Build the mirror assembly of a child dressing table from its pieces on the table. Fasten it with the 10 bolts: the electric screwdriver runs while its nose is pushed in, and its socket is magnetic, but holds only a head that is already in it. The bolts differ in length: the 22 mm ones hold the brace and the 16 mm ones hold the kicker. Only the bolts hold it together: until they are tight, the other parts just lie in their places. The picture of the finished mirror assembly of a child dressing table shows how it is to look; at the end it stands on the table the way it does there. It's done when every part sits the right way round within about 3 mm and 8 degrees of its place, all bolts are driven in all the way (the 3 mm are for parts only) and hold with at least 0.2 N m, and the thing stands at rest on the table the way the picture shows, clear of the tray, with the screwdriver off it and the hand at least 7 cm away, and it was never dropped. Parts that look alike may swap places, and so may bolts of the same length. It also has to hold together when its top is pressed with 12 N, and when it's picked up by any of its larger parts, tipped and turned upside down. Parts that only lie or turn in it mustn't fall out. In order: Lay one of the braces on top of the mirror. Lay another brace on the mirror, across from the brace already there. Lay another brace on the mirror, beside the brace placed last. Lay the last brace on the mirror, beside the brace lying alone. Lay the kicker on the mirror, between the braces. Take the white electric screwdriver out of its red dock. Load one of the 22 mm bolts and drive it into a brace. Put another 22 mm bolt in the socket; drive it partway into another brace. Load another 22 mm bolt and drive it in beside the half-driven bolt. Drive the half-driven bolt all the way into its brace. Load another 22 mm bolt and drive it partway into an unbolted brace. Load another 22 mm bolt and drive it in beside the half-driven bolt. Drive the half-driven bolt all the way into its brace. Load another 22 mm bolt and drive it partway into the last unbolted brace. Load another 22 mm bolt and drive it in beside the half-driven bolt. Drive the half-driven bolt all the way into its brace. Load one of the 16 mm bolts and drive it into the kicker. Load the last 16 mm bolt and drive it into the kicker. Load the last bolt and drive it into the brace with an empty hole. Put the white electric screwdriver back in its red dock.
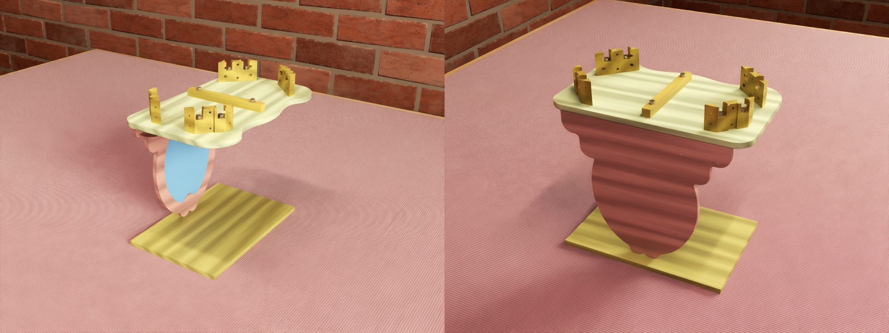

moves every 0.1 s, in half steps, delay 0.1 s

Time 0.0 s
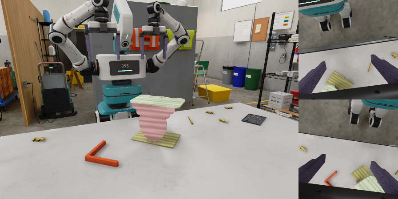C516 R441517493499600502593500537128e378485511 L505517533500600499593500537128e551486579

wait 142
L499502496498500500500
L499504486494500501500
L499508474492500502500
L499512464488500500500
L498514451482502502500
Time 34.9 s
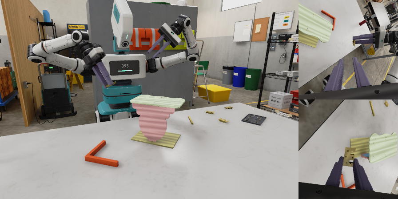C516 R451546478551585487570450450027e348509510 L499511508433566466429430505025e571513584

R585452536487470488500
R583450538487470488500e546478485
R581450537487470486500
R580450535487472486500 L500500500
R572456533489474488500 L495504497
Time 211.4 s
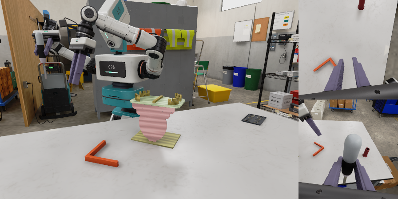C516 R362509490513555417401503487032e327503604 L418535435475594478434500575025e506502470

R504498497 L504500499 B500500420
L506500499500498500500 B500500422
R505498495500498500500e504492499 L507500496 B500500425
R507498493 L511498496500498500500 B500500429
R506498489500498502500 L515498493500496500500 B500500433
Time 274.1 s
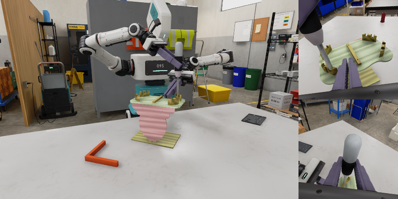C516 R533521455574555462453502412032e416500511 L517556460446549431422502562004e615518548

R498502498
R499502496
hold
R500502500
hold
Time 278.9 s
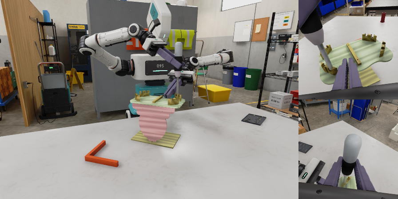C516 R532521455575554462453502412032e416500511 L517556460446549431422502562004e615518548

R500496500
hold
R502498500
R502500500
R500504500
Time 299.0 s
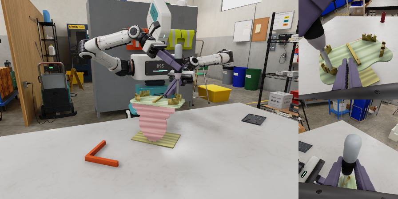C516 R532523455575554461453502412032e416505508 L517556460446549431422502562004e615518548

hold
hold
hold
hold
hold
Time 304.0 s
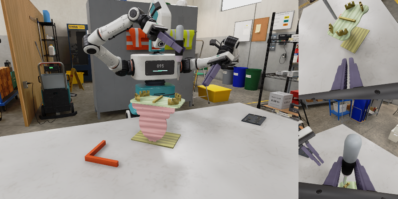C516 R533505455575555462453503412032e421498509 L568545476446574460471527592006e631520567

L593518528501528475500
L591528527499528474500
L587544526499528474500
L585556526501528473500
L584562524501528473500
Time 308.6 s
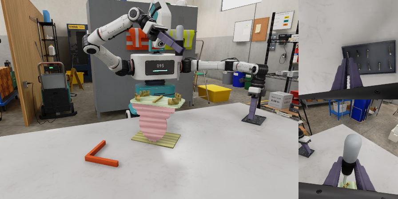C516 R533505455575555462453503412032e421498509 L639598498492599489567514573006e639533578

L493516507
L498512502
L500508500
L500504502
L503502504504500497500
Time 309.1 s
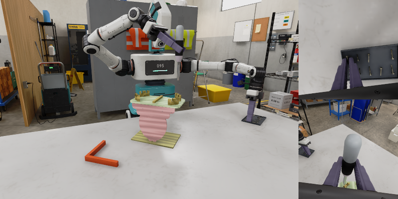C516 R533505455575555462453503412032e421498509 L638601499492599489567514573006e639534580

L503502504505500495500
L503504504509500492500
L502504502512500489500
L500504502512500489500
L500502502509500492500e492488481
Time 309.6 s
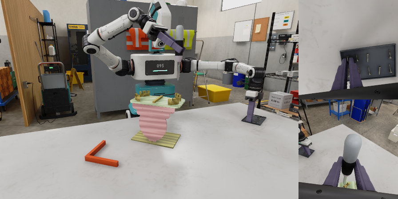C516 R533505455575555462453503412032e421498509 L638602499498600497567504574006e638534576

Re500498502
L500502500e497498496
Re502504502 L500502500500500500500
L500502500500500500493e500496498
Re496494501
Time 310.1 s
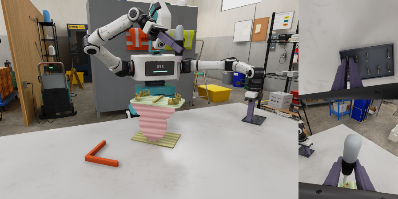C516 R533504455575555462453503412032e422499509 L639601499501600500567500574006e636531574

hold
L498502498500500500500
hold
hold
hold
hold
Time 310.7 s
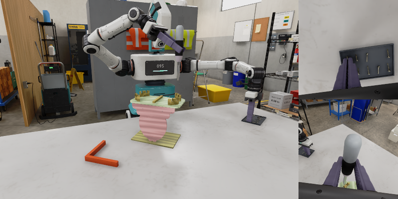C516 R533505455575555462453503412032e421498509 L639602499501600500567499574001e636531573

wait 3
L498500500
L498496500
L498482498
L493466497499498504500
L475458497500492512500
L454456495502484522500
L430456487503476534500
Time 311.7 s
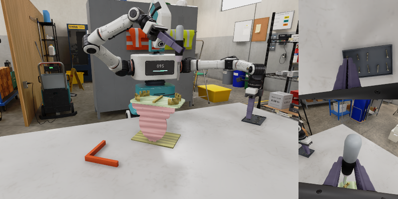C516 R533505455575555462453503412032e421498509 L636596499497600500565502576002e636529573

L413456483502470542500
L404458480502468549500
L404456480502468551500
R502496502 L404454480502466551500
R505494505 L404450478502466551500
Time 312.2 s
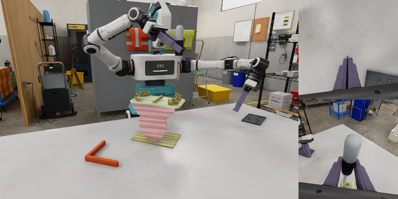C516 R533505455575555462453503412032e421498509 L613584494459591495537521590002e635531571

R518490517 L402448479502466551500
R530486529 L404450476502466551500
R540486539 L405450476502466551500
R545490542 L408448478500466551500
R548494546 L410446477500466549500e513520536
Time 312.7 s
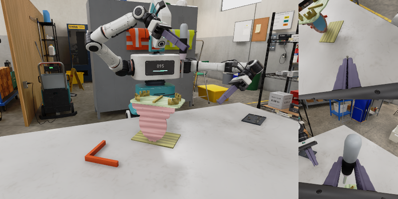C516 R539502460574555462453503412032e425495510 L586570488426564478494527596002e638537577

R548498547 L411446475502466549500
R541498543 L411448473502466551500
R533500534 L411448473500466551500
R522498520500498500500 L419450473499468545500
R510496510 L432456475499474537500
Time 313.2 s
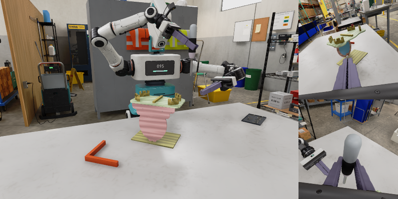C516 R551502472574555462453502412032e432489511 L561556481416526452454513588002e640543584

R503498504 L451468481501482524500
L469478486501490514500
R500498500 L484488491
L493496495
hold
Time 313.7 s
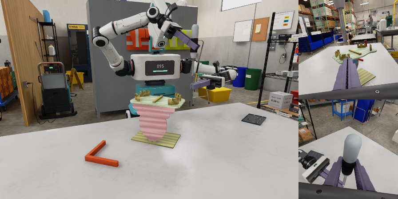C516 R553502473575555463454502411032e433489511 L549548476420509440440501580002e639546581

hold
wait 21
R500502500
R500516500e496498501
R500530498
R498534500
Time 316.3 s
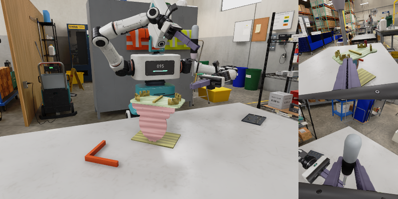C516 R553504473575555463454503411032e433489511 L549548476420509440440501580002e639546581

R498532500
R498522500
R498512500 L500498500
R500508500
R500506500
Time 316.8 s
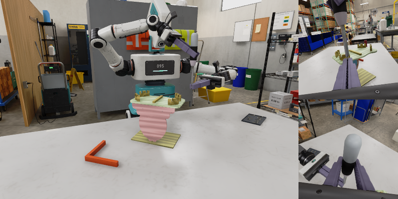C516 R552511473575555462454502411032e431491510 L549548476420509440440501580002e639546581

R500504498 L500498500498500500500
R500502498
R502500500500502502500
R502500502
R499500504 L500496502
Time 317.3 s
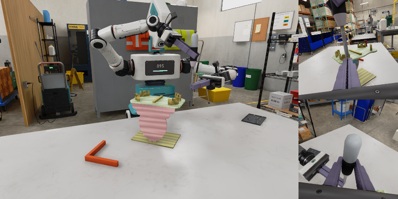C516 R553511472574555462453503412032e431491510 L549548476420510440440502580002e639546581

hold
R496502499
R497502496
R500502498
R502502500
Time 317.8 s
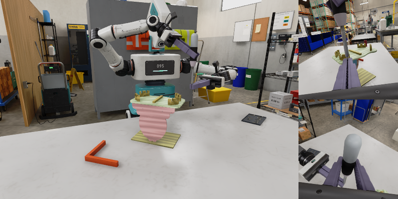C516 R552511472575555462453503412032e431491510 L549548476420510440440502580002e639546581

R502508500
R500512500
R498516500
R500518500 L498494500498500502500
hold
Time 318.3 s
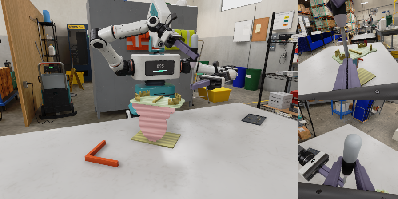C516 R552513473574555462453503412032e431491510 L549549476420510440440502580001e639546581

hold
R500508500
R500504500
R500496500
R500492500
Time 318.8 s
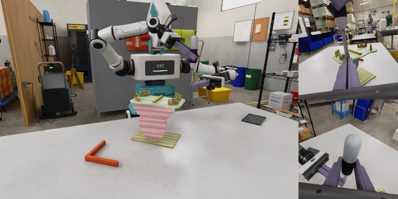C516 R552513473574555462453503412032e431492510 L549548476420510440440502580002e639546581

R500494500
hold
hold
hold
hold
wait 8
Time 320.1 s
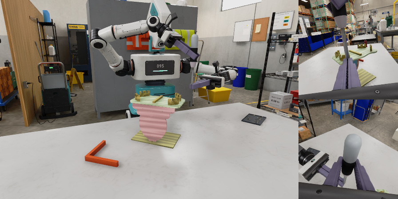C516 R553512472574556462453503412032e431491510 L549548476420509440440502580002e639546581

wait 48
L500500502500500500514
L500500502500500500509
hold
hold
hold
L500500500
hold
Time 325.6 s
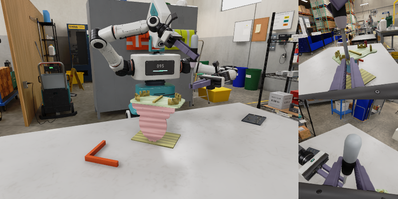C516 R552513472574556462453503412032e431491510 L549548476420509440440502580011e639546581

L502500500
R498498500 L502500502
R496498499 L505500503
R495496497 L507500507500500500496
R493494495 L512500508
R488490490 L514500509500500498500
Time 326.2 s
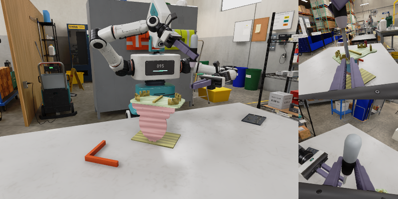C516 R552512472574556462453503412032e431492510 L550548477420509440440501580011e639547582

R479482476 L513498512503500495500
R469476459 L511496512508500490500
R456480445 L505490507518500478500
R448488435 L501486504526500466500e496406482
R448498433500500498500 L496484501532498457500e483402465
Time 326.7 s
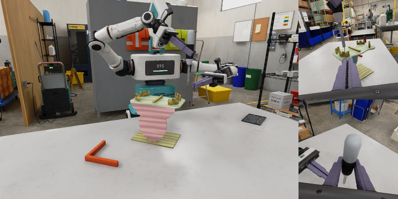C516 R545508463574556462453503412032e428495509 L553547479422520441440501580003e640538584

R455508440 L494486499535496452500
R469520457 L492482502532494457500
R484524479e487510498 L486478513522494469500
R494526491 L475480538505494493500
R500518498 L462484556488492513500
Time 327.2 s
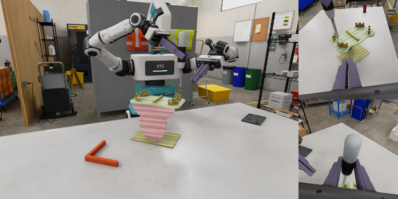C516 R535512450575555462453503412032e423501507 L551542480439562451438502579003e633513574

R502510502 L455486562476492525500
R500502502 L450488555473492530500
L451490528478494525500
L454492505485496517500
L454496495491498514500
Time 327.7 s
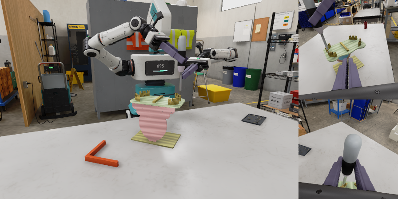C516 R535515449574555462453503412032e422502507 L539538493434539436432503573003e638515587

R500498500 L444498485492496510500e487518445
L431496469491494508500
L426494456495492507500
L432494446500490502500
L451500436505490495500e444484423
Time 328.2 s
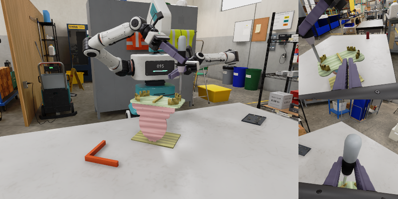C516 R535515449574555462453503412032e422502507 L522538487434529431428502570003e632520569

L479510425512490489500
L502518416517490484500
L514524418519492484500e447442470
L515530432518494486500
L512538457512496489500
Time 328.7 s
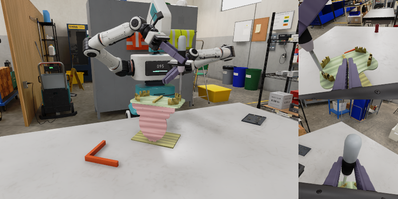C516 R535515449574555462453503412032e422502507 L516541467443544431423501564003e617510554

L508546478
L505548493502498498500
L502540500
L500530500
L500522500
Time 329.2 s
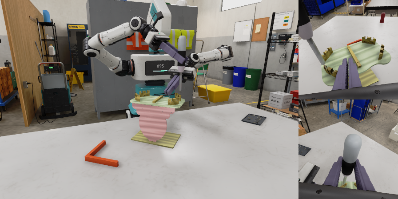C516 R535515449574555462453503412032e422502507 L518553460446551432422501563003e614512550

L500514500
L500508500
L500508500
hold
hold
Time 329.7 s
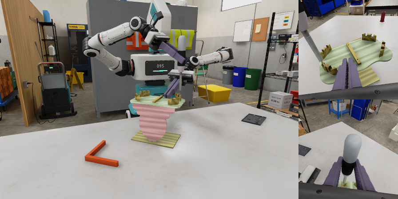C516 R535515449574555462453503412032e422502507 L517556460446550432422501563003e614515549

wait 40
R500500500
R498504498
R498510498
R498510498
R498506498
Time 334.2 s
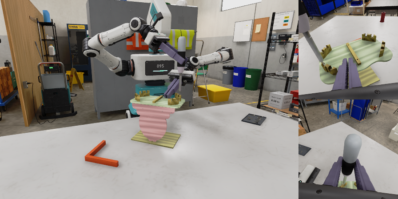C516 R535516449574555462453503412032e422502507 L517556460446550432422501563003e614515549

R498504498
R500504500
R500504500
R500502500
hold
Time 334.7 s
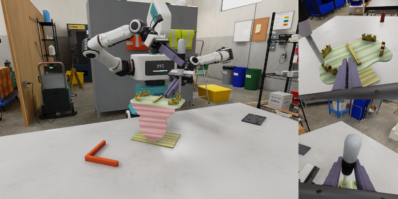C516 R534518449574555462453503412032e421503507 L517556460446550432422501563003e614515549

hold
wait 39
R500504500
R500508500
R500508500
R502502502
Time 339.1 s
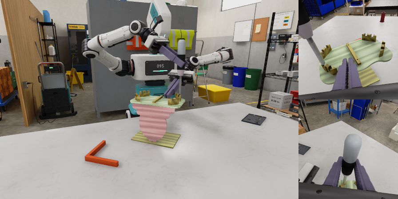C516 R535519449574555462453503412032e421504506 L517556460446550432422501563003e614515549

R502500502
R502500502
R500502502
R500504500
R500504500
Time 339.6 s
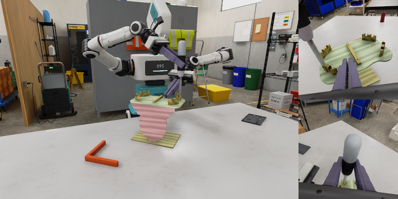C516 R535520449574555462453502412032e421504506 L517556460446550432422501563003e614515549

R500504500
hold
R502502500
hold
R502502502
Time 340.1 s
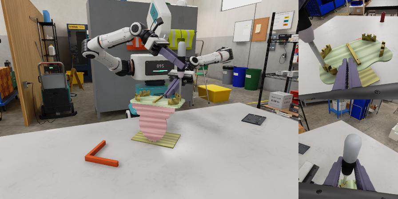C516 R535520449574555462453502412032e421504506 L517556460446550432422501563003e614515549

R500500502
hold
R500500500
R500500498
hold
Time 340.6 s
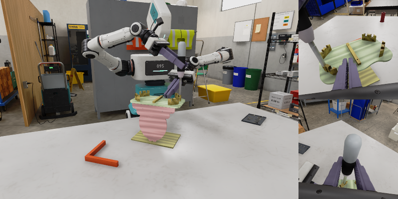C516 R535520449574555462453502412032e421504506 L517556460446550432422501563003e614515549

R502502502
hold
hold
hold
hold
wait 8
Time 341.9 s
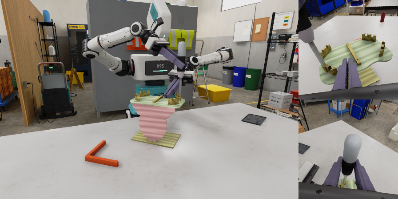C516 R535520449574555462453502412032e421504506 L517556460446550432422501563003e614515549

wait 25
R500500500
R500498500
R502496500
hold
R504496501
hold
R502500502
hold
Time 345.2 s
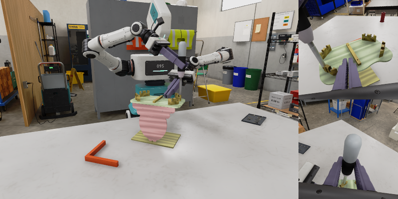C516 R535520449574556462453502412032e421504506 L517556460446550432422501563003e614515549

R502502500
hold
R504502499
R504502501
hold
R500502502
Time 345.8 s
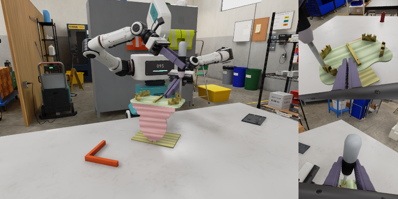C516 R535520450574556462453502412032e422504506 L517556460446550432422501563003e614515549

R498502500
R500502498
R501502496
R504502499
hold
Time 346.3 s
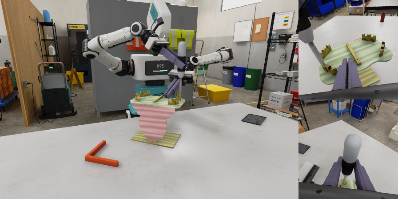C516 R535520449574555462453502412032e421504506 L517556460446550432422501563003e614515549

hold
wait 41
R502498500
R500496502
R502494502
hold
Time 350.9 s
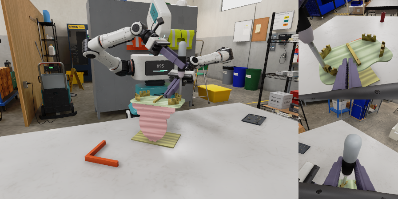C516 R535520450574556462453502412032e421504506 L517556460446550432422501563003e614515549

R504496501
R502500502
R502502502
R502502500
R504502499
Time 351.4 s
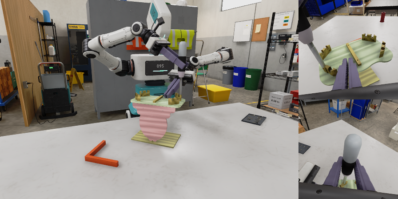C516 R536520450574556462453502412032e422504506 L517556460446550432422501563003e614515549

R504502497
R504502499
hold
R502502502
R500502500
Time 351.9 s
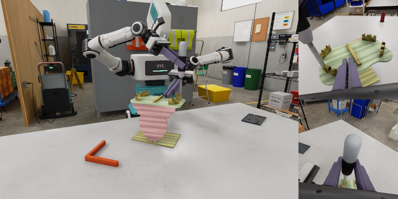C516 R536520450574556462453502412032e422504506 L517556460446550432422501563003e614515549

hold
R502502498
hold
R504502499
hold
hold
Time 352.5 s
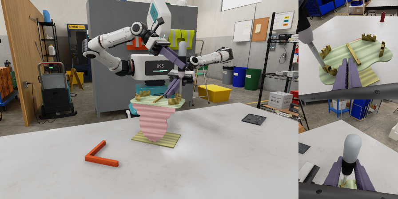C516 R536520450574556462453502412032e422504506 L517556460446550432422501563003e614515549

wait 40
R502500500
R502496502
R504494501
hold
R504496501
R504498501
R504500501
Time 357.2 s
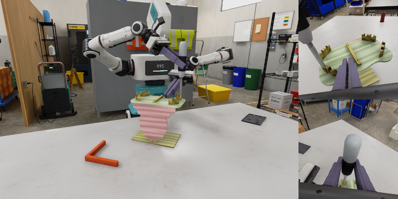C516 R536520450574556462453502412032e422503506 L517556460446550432422501563003e614515549

R502502500
R502502500
R504502499
hold
R504502501
hold
